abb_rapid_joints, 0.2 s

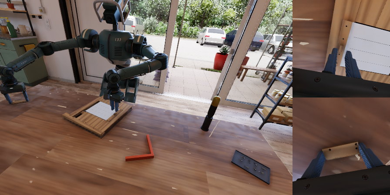R joints 75 50 -93 48 -88 72 -44, 541 -487 12, 0 0 -100, 67 -75 0, 76. L joints 87 40 -99 91 -92 79 38, 495 193 80, -2 0 -100, -23 -97 0, 19. Torso joints 351. Base. Camera 1100 490 563, -85 -15 -51, -23 97 8
T_ROB_R: MoveAbsJ [74.8,50.4,-93.0,48.1,-87.6,72.4,-44.0], vmax, fine, tool0;
T_ROB_R: g_MoveTo 76.0;
T_ROB_L: MoveAbsJ [86.6,39.6,-99.4,90.9,-92.0,79.4,38.3], vmax, fine, tool0;
T_ROB_L: g_MoveTo 18.7;
Set_torso [351.3];
Set_base [0.0,0.0,0.0];

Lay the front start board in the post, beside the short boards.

T_ROB_R: MoveAbsJ [77.3,52.4,-93.0,51.7,-88.5,74.6,-42.3], vmax, fine, tool0;
T_ROB_R: g_MoveTo 70.0;
T_ROB_L: MoveAbsJ [86.0,44.3,-95.1,95.4,-86.6,76.1,43.6], vmax, fine, tool0;
T_ROB_L: g_MoveTo 24.7;
Set_base [0.0,0.1,0.0];
